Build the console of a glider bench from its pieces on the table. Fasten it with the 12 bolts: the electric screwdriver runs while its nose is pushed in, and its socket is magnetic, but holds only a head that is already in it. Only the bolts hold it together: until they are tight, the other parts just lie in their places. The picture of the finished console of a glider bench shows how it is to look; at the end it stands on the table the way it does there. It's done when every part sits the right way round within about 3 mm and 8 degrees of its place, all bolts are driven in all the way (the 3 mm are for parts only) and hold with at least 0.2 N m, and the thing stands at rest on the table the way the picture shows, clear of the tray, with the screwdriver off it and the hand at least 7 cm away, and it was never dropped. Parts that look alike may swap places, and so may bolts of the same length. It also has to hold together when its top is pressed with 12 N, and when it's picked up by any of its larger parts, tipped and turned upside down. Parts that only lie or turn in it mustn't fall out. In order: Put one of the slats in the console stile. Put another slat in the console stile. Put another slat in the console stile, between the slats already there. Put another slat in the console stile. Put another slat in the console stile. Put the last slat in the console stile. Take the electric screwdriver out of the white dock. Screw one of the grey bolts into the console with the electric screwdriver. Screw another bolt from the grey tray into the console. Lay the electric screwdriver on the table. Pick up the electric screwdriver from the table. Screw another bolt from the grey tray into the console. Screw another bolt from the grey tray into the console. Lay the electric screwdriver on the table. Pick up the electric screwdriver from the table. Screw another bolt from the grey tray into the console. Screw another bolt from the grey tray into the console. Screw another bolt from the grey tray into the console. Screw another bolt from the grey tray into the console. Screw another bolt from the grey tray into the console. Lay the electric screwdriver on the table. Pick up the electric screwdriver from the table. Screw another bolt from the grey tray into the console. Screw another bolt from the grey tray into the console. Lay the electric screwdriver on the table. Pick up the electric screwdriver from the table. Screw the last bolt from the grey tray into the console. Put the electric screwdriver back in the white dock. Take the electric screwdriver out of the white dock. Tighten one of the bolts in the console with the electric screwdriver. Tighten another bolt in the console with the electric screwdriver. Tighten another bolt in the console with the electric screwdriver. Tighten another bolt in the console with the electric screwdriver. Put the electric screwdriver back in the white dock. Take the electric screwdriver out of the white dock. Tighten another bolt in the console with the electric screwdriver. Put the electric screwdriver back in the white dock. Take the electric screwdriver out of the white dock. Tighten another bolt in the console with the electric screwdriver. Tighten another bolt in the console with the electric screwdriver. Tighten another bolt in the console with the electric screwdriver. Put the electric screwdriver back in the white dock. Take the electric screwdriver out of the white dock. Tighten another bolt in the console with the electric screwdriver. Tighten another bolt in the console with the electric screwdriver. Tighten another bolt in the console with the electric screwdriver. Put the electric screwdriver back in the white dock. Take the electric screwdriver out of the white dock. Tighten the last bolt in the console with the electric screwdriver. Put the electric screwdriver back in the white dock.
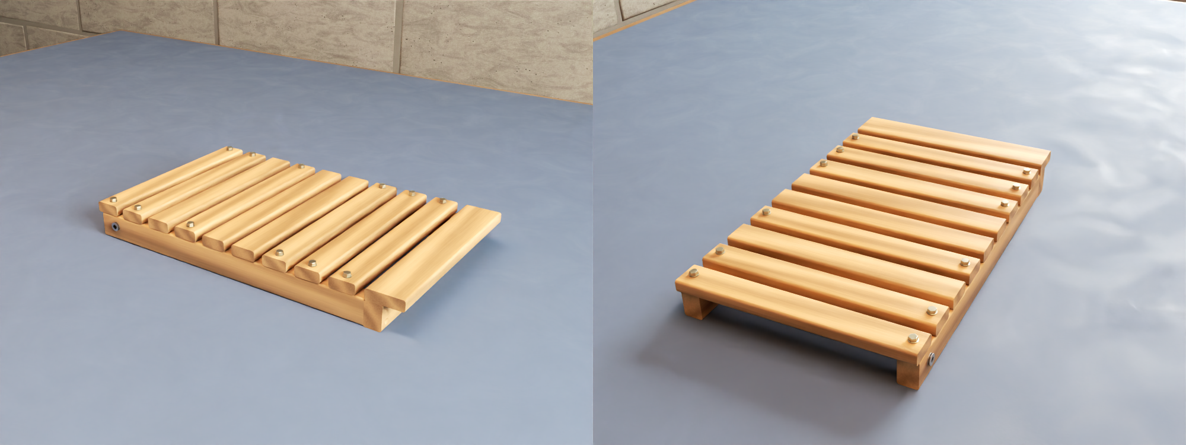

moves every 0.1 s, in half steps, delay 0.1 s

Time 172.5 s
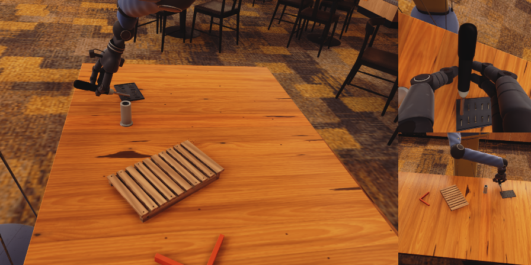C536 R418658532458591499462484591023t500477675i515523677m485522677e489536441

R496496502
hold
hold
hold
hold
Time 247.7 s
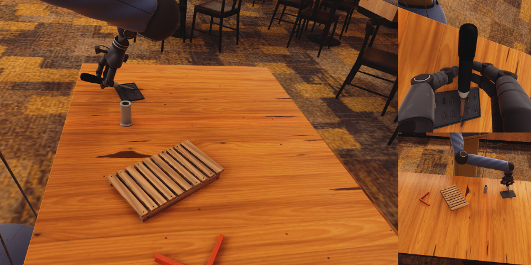C536 R417661554457590506469478592022t500478675i515522677m485522677e479556447

hold
R500498500
hold
hold
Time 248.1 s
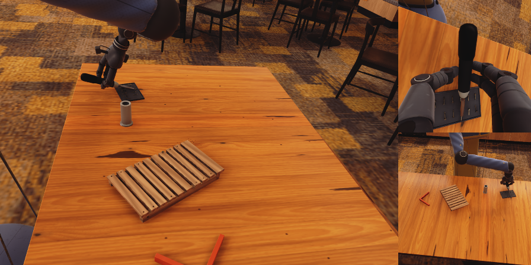C536 R418661554457590506469478592022t500478675i515522677m485522677e479556447

hold
hold
hold
hold
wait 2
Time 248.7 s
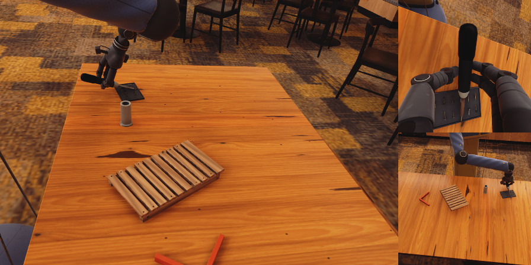C536 R418661554457590506469478592022t500478675i515522677m485522677e479556447

hold
R500496500
hold
R501496502
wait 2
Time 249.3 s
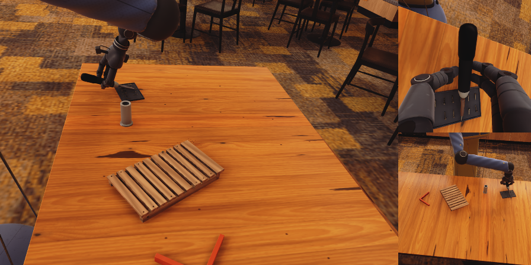C536 R418661554457590506468478592022t500478675i515522677m485522677e479556447

hold
hold
hold
R497496499
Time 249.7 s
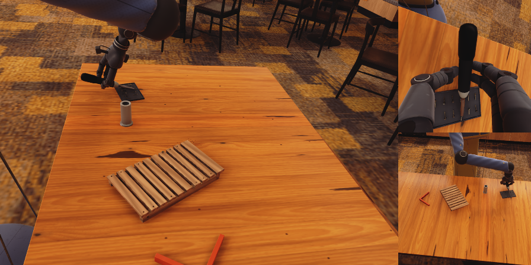C536 R418661554457590506468478592022t500478675i515522677m485522677e479556447

R493494499
R485494495497500499500
R473490492492498497500
R467488490490494496500e487480540
